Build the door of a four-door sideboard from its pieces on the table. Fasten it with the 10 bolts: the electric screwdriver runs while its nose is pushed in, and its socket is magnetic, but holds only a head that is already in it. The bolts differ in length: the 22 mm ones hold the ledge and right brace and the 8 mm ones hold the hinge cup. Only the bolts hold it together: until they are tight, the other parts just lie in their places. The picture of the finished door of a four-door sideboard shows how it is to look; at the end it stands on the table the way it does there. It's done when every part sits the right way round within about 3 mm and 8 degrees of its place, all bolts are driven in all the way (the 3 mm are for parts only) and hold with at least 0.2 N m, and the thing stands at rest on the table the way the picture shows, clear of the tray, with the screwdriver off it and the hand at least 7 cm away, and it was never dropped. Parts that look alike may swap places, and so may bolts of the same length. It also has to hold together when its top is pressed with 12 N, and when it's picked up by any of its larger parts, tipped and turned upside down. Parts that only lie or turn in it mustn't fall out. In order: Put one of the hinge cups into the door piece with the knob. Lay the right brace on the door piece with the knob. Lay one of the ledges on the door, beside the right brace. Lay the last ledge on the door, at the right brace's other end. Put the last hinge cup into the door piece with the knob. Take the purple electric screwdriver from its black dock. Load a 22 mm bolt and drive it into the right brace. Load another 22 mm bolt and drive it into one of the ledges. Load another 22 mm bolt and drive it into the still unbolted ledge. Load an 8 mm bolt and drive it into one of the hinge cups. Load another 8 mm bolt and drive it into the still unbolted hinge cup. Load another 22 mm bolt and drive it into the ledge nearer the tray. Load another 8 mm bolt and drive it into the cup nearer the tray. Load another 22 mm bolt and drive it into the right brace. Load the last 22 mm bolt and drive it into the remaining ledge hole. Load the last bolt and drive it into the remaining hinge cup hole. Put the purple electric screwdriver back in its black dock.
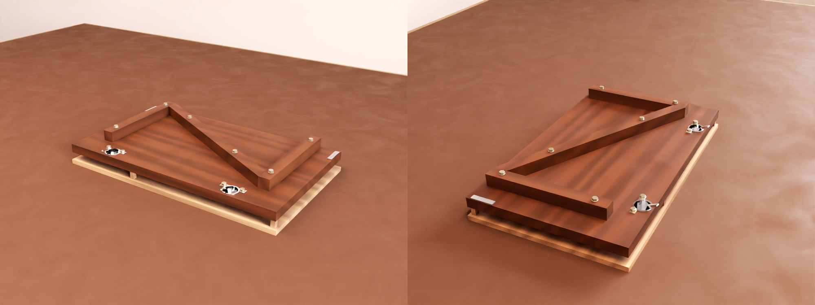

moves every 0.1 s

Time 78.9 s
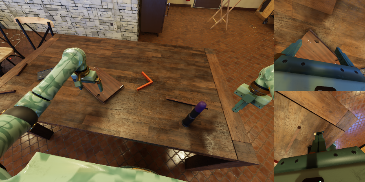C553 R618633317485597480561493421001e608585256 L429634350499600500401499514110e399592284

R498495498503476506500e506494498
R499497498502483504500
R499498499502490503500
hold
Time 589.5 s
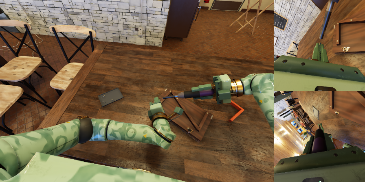C553 R557605323413547514540584464033e608593243 L520628330505535594538586466002e446605281

L504495497503499499500
L506493496504498499500
L507492496503498500500
L506493498502499500500
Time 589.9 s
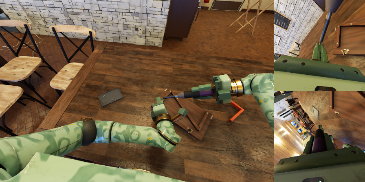C553 R557605323413547514540584464033e608593243 L522626329503531595539587471002e449605280

L504495499
L502497499
L502498499
L502498499498501500500
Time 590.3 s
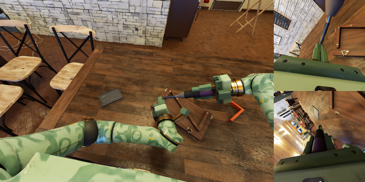C553 R557605323413547514540584464033e608593243 L523625329502531595540587471002e451605279

L502498499496503500500
L502498499496503500500
L503498498498502500500
L503498498502500500500
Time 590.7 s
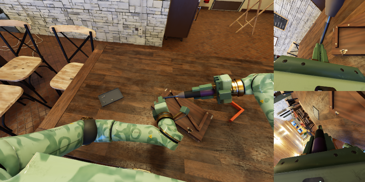C553 R557604323413547514540584464033e608593242 L524625329504535594538586466002e450605280

L502498498506498499500
L502498499508497498500
L501498499507497498500
L501498498502500499500
